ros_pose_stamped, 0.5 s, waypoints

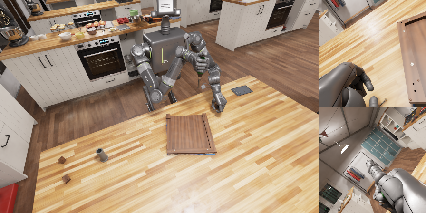R 477 39 471, 74 67 4, 66 -75 5, 0, tips 66 95 80, 22 40 71, 5 38 70, -11 36 68, -28 41 73. L 459 152 51, 5 -13 -99, -100 0 -5, 3, tips 18 -34 106, 18 -60 108, 7 -43 74, -10 -40 66, -21 -39 60. Base. Camera 1011 -471 850, -68 25 -69, 41 91 -7
right_pose: {position: {x: 0.4772, y: 0.0387, z: 0.4705}, orientation: {x: -0.640, y: -0.265, z: -0.680, w: 0.240}}
right_gripper: {position: 0.0000}
right_thumb: {thumb_x: 0.0657, thumb_y: 0.0952, thumb_z: 0.0799}
right_index: {index_x: 0.0218, index_y: 0.0396, index_z: 0.0710}
right_middle: {middle_x: 0.0053, middle_y: 0.0382, middle_z: 0.0704}
right_ring: {ring_x: -0.0113, ring_y: 0.0355, ring_z: 0.0685}
right_little: {little_x: -0.0281, little_y: 0.0409, little_z: 0.0730}
left_pose: {position: {x: 0.4591, y: 0.1515, z: 0.0508}, orientation: {x: 0.706, y: -0.705, z: 0.066, w: 0.028}}
left_gripper: {position: 0.0031}
left_thumb: {thumb_x: 0.0175, thumb_y: -0.0336, thumb_z: 0.1063}
left_index: {index_x: 0.0182, index_y: -0.0601, index_z: 0.1077}
left_middle: {middle_x: 0.0067, middle_y: -0.0431, middle_z: 0.0740}
left_ring: {ring_x: -0.0097, ring_y: -0.0400, ring_z: 0.0659}
left_little: {little_x: -0.0210, little_y: -0.0388, little_z: 0.0600}
base: {forward: 0.0000, left: 0.0000, turn_left: 0.000}

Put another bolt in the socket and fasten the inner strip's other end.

right_pose: {position: {x: 0.4769, y: 0.0381, z: 0.4710}, orientation: {x: -0.645, y: -0.262, z: -0.678, w: 0.237}}
right_thumb: {thumb_x: 0.0629, thumb_y: 0.0965, thumb_z: 0.0799}
right_index: {index_x: 0.0222, index_y: 0.0413, index_z: 0.0672}
right_middle: {middle_x: 0.0054, middle_y: 0.0403, middle_z: 0.0660}
right_ring: {ring_x: -0.0111, ring_y: 0.0376, ring_z: 0.0656}
right_little: {little_x: -0.0282, little_y: 0.0416, little_z: 0.0720}
left_pose: {position: {x: 0.4610, y: 0.1507, z: 0.0408}, orientation: {x: 0.692, y: -0.721, z: 0.030, w: -0.026}}
left_gripper: {position: 0.0028}
left_thumb: {thumb_x: 0.0173, thumb_y: -0.0340, thumb_z: 0.1067}
left_index: {index_x: 0.0180, index_y: -0.0593, index_z: 0.1076}
left_middle: {middle_x: 0.0066, middle_y: -0.0432, middle_z: 0.0735}
left_ring: {ring_x: -0.0097, ring_y: -0.0401, ring_z: 0.0659}
left_little: {little_x: -0.0207, little_y: -0.0387, little_z: 0.0601}
base: {forward: 0.0000, left: -0.0007, turn_left: 0.000}
